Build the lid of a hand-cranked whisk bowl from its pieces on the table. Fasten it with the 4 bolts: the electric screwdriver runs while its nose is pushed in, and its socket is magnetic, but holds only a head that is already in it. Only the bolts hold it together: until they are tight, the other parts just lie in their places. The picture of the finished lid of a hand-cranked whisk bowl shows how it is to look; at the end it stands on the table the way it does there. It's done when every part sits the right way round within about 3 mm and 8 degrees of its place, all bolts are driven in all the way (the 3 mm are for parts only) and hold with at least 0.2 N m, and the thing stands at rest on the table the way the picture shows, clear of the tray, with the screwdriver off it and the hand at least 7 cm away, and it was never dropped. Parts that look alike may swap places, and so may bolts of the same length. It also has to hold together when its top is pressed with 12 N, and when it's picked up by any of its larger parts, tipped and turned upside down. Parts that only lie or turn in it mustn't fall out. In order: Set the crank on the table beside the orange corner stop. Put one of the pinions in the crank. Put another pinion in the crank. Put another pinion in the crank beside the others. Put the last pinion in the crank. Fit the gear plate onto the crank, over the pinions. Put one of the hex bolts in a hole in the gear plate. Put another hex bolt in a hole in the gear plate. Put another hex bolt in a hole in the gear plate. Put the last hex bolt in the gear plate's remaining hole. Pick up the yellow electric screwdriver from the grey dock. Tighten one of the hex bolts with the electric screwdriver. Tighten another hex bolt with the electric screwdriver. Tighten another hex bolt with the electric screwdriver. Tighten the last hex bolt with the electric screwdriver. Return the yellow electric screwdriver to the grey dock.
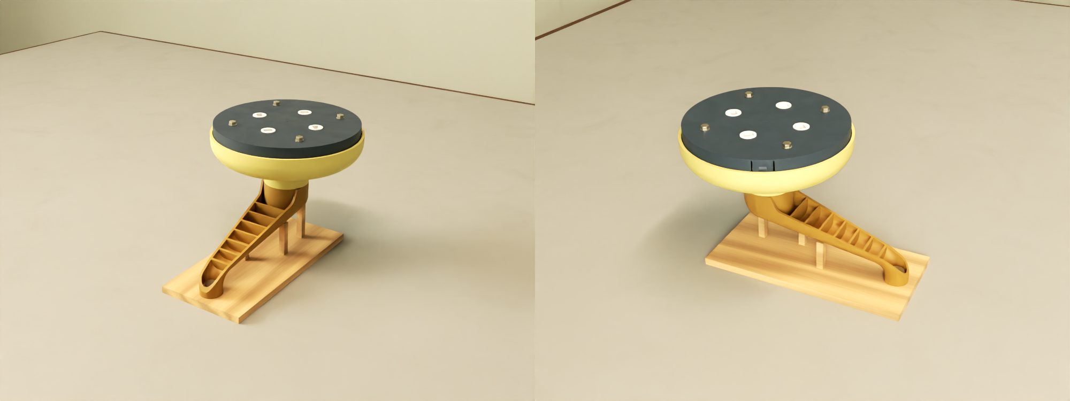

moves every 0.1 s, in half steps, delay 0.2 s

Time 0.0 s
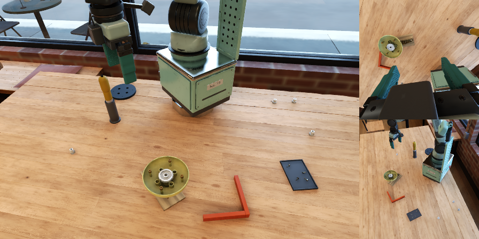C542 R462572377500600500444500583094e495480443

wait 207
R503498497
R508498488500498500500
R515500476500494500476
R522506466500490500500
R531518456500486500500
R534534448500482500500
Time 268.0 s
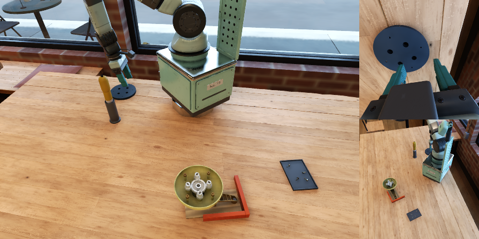C542 R430654493523597497516500599062e428520467

R498500490496536491497
R497500493496538491500
R496500491496538491497
R496500491494538492500
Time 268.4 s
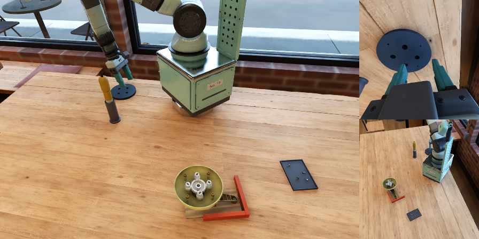C542 R429654491528595487542500591056e426523465

R496500491494538492497
R497500493494538492500
R496500491492538493497
R495500494492538493500
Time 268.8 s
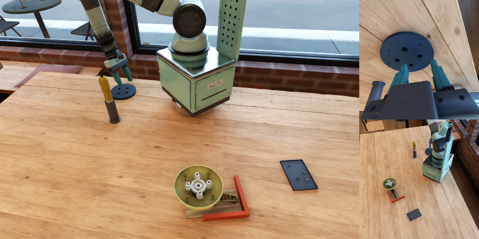C542 R428653489529593476565500576050e424526468

R495500494491538495500
R494500492491538495500
R497498493491538495500
R495498494491538495500
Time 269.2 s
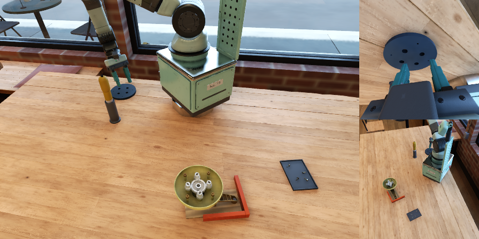C542 R427653487524590464583500556047e424528472

R495500494489538496500
R495500494490536498500
R495500494490538498500
R493500494490538498500
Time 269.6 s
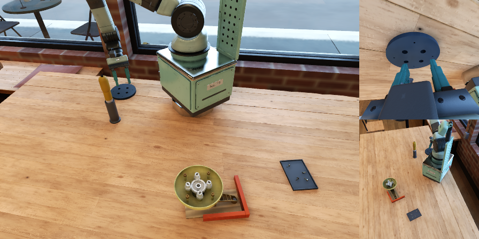C542 R426653486516586452595500531047e424529479

R496500495490538498500
R495500494489538500500
R495498494489538500500
R494500496489536500500
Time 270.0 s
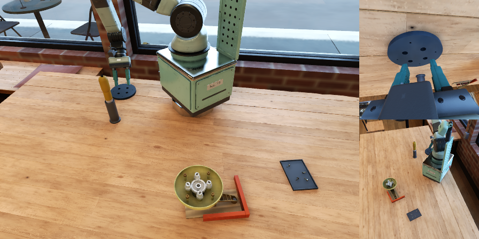C542 R425653485503583444600499505047e425529486

R494500496490538502500
R496500495490538502500
R496498495490538502500
R497500497490538502500
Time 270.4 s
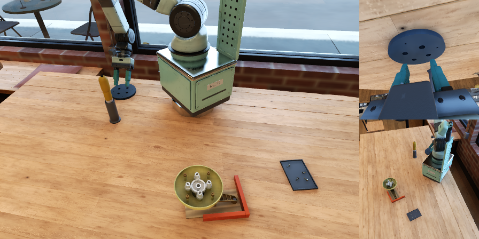C542 R424653484486578439598500478047e427530493

R495500498491538504500
R495500498492536506500
R497500497494532505500
R498500496495524502500
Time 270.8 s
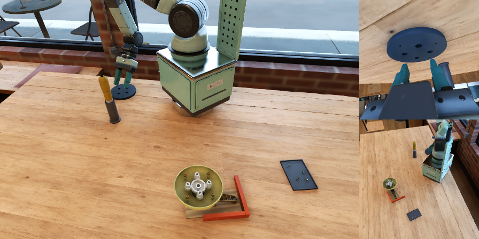C542 R423653483470574440589500455047e430531500

R499500498496516502500
R499500498496510502500
hold
hold
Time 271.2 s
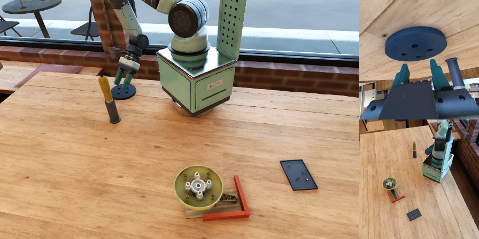C542 R422653483457571444579500439047e431532505

hold
hold
Re591482619
hold
R496494506
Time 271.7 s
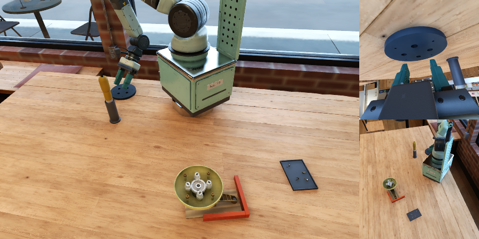C542 R422653482457570444579499438047e432533505

hold
hold
hold
hold
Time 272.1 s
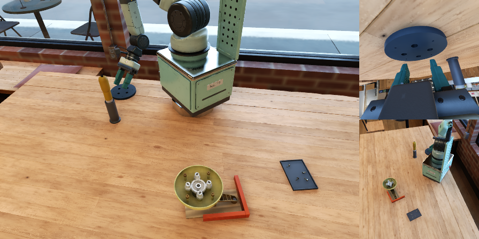C542 R422653483456570444579499438047e443530520

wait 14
R500504500
R503510501
R503516501
R503522501
R502518499
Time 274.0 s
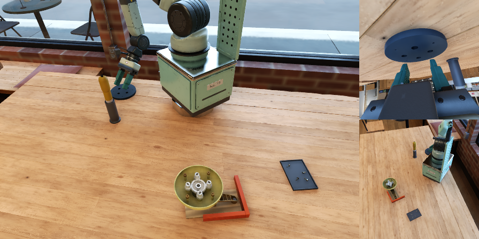C542 R423654483456570444579499438047e443531520

R502512499
hold
hold
hold
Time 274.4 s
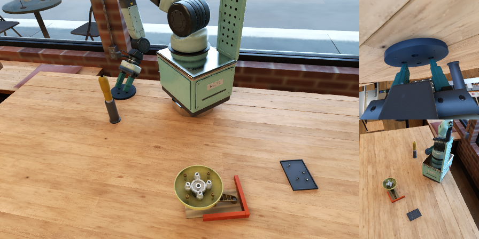C542 R423658483456570444579499438047e442535522

hold
hold
Re487500486
hold
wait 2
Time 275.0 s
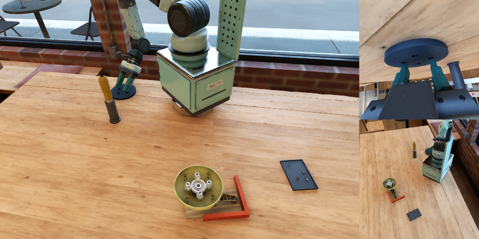C542 R423658483456570444579499438047e441535521

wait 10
R498500501
hold
R500502500
hold
R500502500
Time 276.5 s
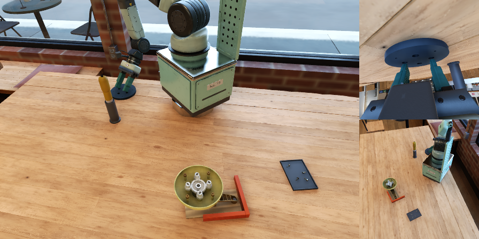C542 R423658483456570444579499438047e440535520

R500502500
R500504500
hold
hold
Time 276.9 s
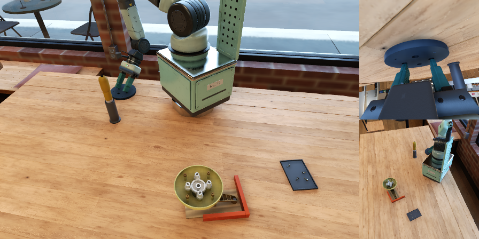C542 R423658483456570444579499438047e440536520

R500502500
R500504500
hold
R500502500
hold
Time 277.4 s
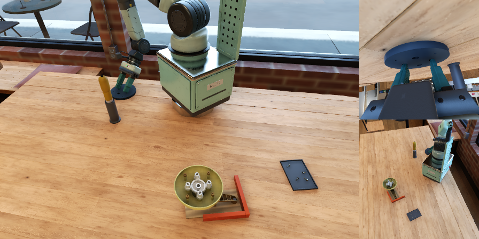C542 R423659483456570444579499438047e440536520

hold
hold
hold
Re479504477
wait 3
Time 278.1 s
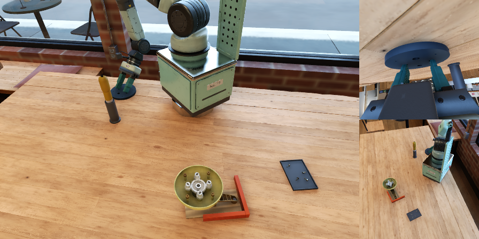C542 R423659483456570444579499438047e438537519

R500500500
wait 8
R500500500500498500487
hold
hold
hold
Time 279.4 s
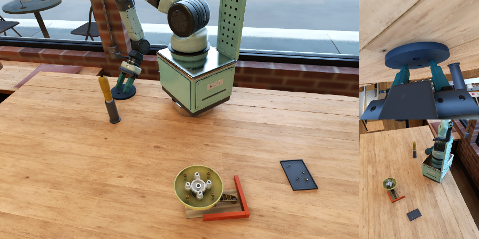C542 R423659483457570443579499439047e437537517

hold
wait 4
Re496504495
hold
hold
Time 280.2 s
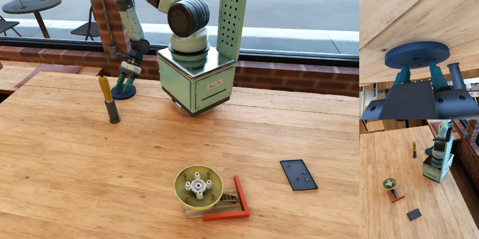C542 R423659483457570443579500439044e437537517

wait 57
R500498500
R500494500
R501480497500498500500
R503464497500496500500
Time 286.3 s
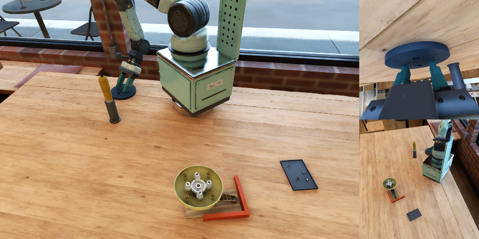C542 R423659483457570443579499439044e437537516

R506444493500490500500
R510430489498482501500
R514414483498476501500
R518400477500470500500
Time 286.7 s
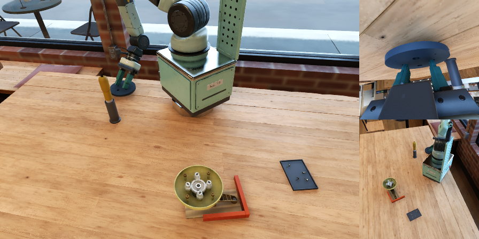C542 R423652482459570442581500442044e439529514

R521396473500466500500
R521396473500462500500
R523392472498462501500
R523392472497462499500
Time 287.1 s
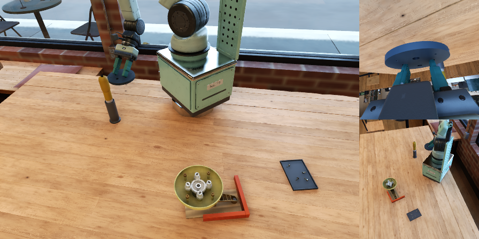C542 R427633478470570435591500459044e446511504

R524392471497462499500
R523394472500460500500
R521408464500462500500
R521424453499462498500
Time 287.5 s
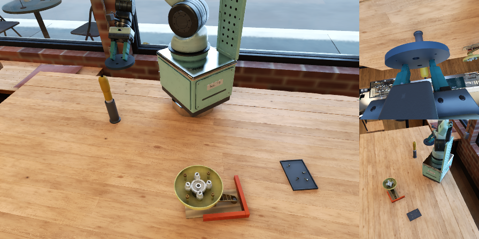C542 R432610472489570429599500484044e458494489

R520450436497462499500
R518474424497462499500
R519496410498460501500
R521512401500460500500
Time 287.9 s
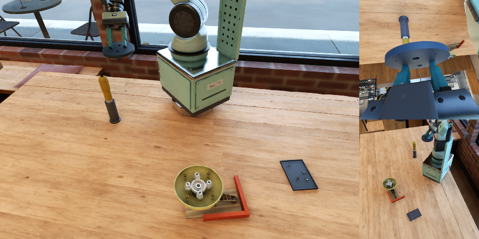C542 R436595463508570429599500511044e469486479

R526524396500462500500
R530526395500464500500
R534524399498466501500
R540524399500464500500
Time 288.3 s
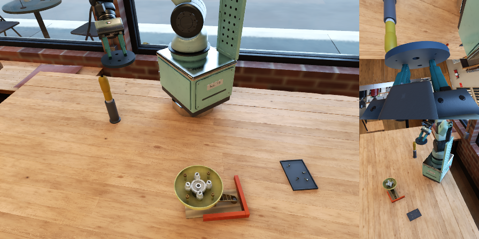C542 R441596443528570434592499539044e466486471

R545524401500464500500
R547524404500466500500
R550524407498466501500
R555524407498466501500
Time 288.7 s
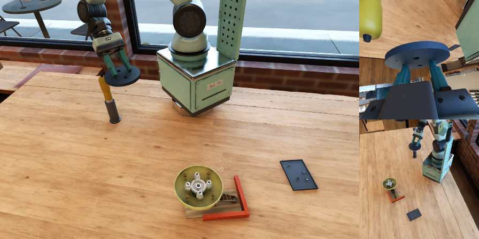C542 R449602422544570444579499561044e461489462

R561524411498466501500
R565522414500468500500
R568524417500466500500
R572524422500466500500
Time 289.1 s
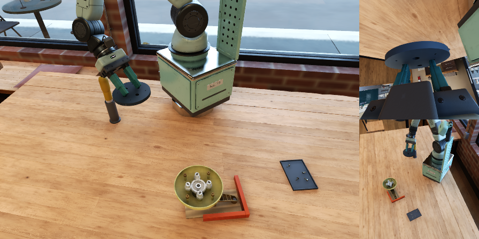C542 R458606406555570454564500577044e456493450

R573524423498466501500
R576524424498466501500
R574524425500466500500
R574526421500464500500
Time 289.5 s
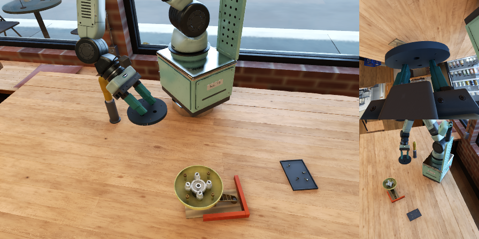C542 R473611389565570470543499590044e454498436

R565528420500466500500
R564530417500466500500
R556530420498468501500
R553528423497472499500
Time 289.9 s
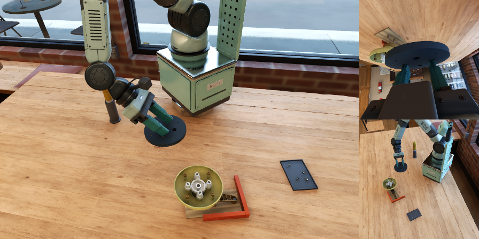C542 R489617370571570489516499599044e456507418

R543526435500478500500
R535524447500484500500
R523516463500492500500
R512510477
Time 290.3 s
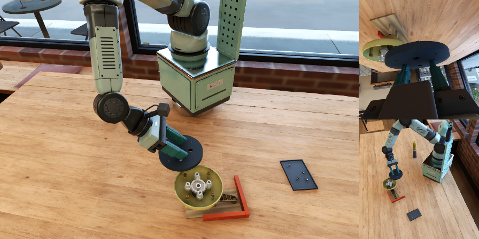C542 R499623356572570502497500600044e462518402

R506506489
R502502495498500501500
hold
hold
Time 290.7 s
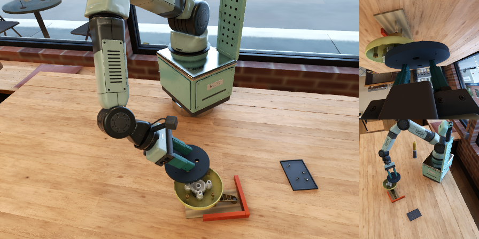C542 R504626349571570507491499600044e464522398

hold
Re513498494
hold
hold
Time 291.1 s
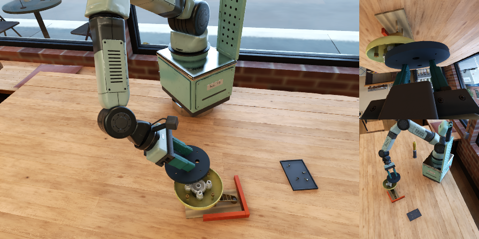C542 R504626349571570506491500600044e464522398

hold
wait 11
R504500494
R509502485
R516502473
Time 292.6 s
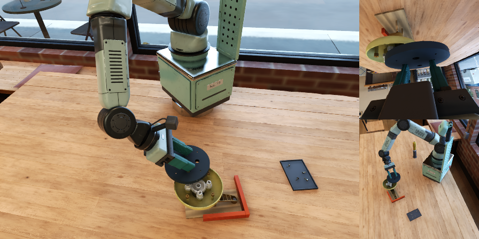C542 R504626349571570506491500600044e466522397

R519502465
R523504459
R525504458501500502500
R521504464502502505500
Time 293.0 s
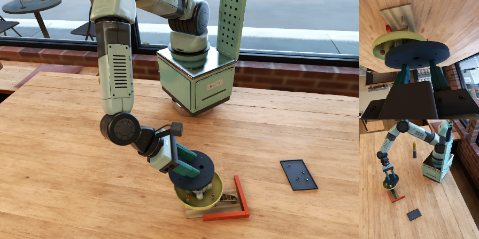C542 R507626343571570506491500600044e468524394

R516504471503502507500
R510504483506500508500
R507504490509500509500
R503504497509500509500
